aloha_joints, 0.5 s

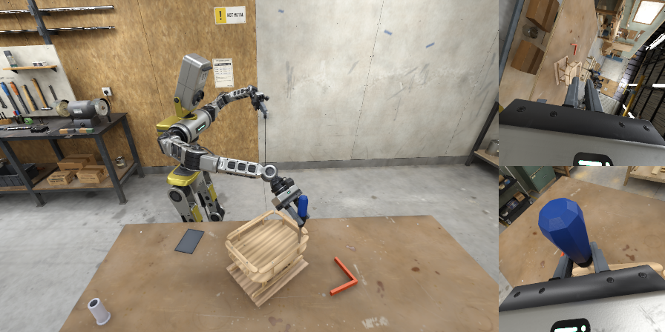R joints 100 38 -115 52 -117 45 -118, 721 -440 330, 70 -38 -61, -48 -88 0, 32. L joints 82 96 -59 120 -49 50 -120, 411 275 490, 59 -69 -42, 27 -32 91, 13. Torso joints 475. Base. Camera 739 -1111 944, -26 82 -51, 96 28 -4
[1.430, 1.682, -1.036, 2.094, -0.853, 0.869, -2.098, 0.12, 1.739, 0.671, -2.004, 0.905, -2.049, 0.778, -2.064, 0.29, 0.475, 0.000, 0.000, 0.000]

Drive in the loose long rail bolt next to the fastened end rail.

[1.429, 1.682, -1.036, 2.094, -0.853, 0.869, -2.098, 0.12, 1.741, 0.680, -2.008, 0.925, -2.062, 0.781, -2.048, 0.20, 0.475, 0.000, 0.000, 0.000]
